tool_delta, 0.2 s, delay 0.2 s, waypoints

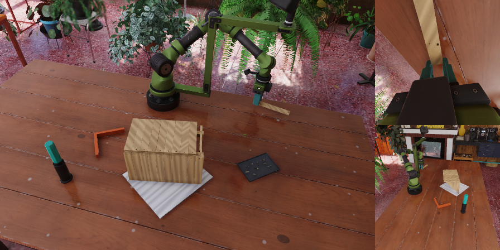R 369 840 1047, 0 100 0, -51 0 -86, 26. Camera 887, 2 70 72, 100 -2 0

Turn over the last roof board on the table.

R492447430500500500494
